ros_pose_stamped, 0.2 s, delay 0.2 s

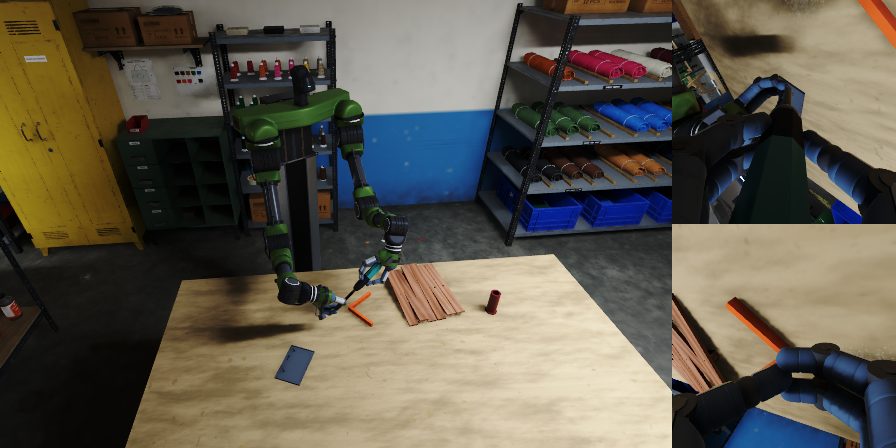R 655 -256 874, 2 53 -85, -57 -69 -44, 0, tips 0 -4 129, 12 4 131, -12 4 131. L 676 -135 980, -16 -78 -61, 64 39 -66, 18, tips 0 18 144, 12 -17 146, -12 -17 146. Base. Camera 1522 -848 2000, -68 47 -57, 57 82 -1
right_pose: {position: {x: 0.6552, y: -0.2559, z: 0.8737}, orientation: {x: -0.917, y: 0.289, z: 0.071, w: 0.264}}
right_gripper: {position: 0.0000}
right_thumb: {thumb_x: 0.0000, thumb_y: -0.0037, thumb_z: 0.1289}
right_index: {index_x: 0.0115, index_y: 0.0041, index_z: 0.1308}
right_middle: {middle_x: -0.0115, middle_y: 0.0037, middle_z: 0.1311}
left_pose: {position: {x: 0.6756, y: -0.1351, z: 0.9799}, orientation: {x: 0.341, y: 0.830, z: -0.434, w: 0.083}}
left_gripper: {position: 0.0183}
left_thumb: {thumb_x: 0.0000, thumb_y: 0.0182, thumb_z: 0.1443}
left_index: {index_x: 0.0115, index_y: -0.0174, index_z: 0.1462}
left_middle: {middle_x: -0.0115, middle_y: -0.0168, middle_z: 0.1457}
base: {forward: 0.0000, left: 0.0000, turn_left: 0.000}

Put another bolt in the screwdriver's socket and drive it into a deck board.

right_pose: {position: {x: 0.6596, y: -0.2555, z: 0.8724}, orientation: {x: -0.910, y: 0.313, z: 0.013, w: 0.273}}
right_gripper: {position: 0.0003}
right_thumb: {thumb_x: 0.0000, thumb_y: -0.0054, thumb_z: 0.1297}
right_index: {index_x: 0.0115, index_y: 0.0036, index_z: 0.1297}
right_middle: {middle_x: -0.0115, middle_y: 0.0039, middle_z: 0.1310}
left_pose: {position: {x: 0.6761, y: -0.1348, z: 0.9803}, orientation: {x: 0.341, y: 0.829, z: -0.435, w: 0.083}}
left_gripper: {position: 0.0030}
left_thumb: {thumb_x: 0.0000, thumb_y: -0.0039, thumb_z: 0.1343}
left_index: {index_x: 0.0115, index_y: 0.0043, index_z: 0.1365}
left_middle: {middle_x: -0.0115, middle_y: 0.0026, middle_z: 0.1372}
base: {forward: 0.0001, left: 0.0001, turn_left: 0.000}
